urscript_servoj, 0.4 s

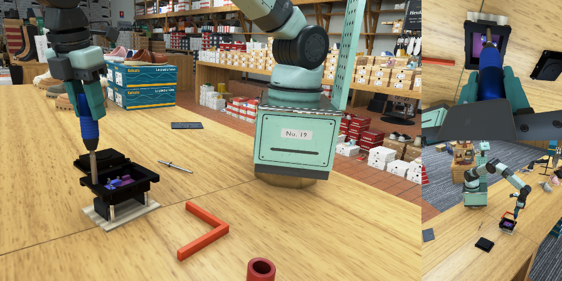R joints -37 51 15 68 -18 74 -22, 421 354 248, -5 -21 -98, 97 -23 0, 34. Camera 81 870 389, 17 -93 -32, -98 -19 4
servoj([-0.6497, 0.8906, 0.2569, 1.1810, -0.3153, 1.2919, -0.3849])
rq_move(163)

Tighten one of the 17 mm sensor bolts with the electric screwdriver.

servoj([-0.6501, 0.8925, 0.2565, 1.1828, -0.3152, 1.2877, -0.3827])
rq_move(190)
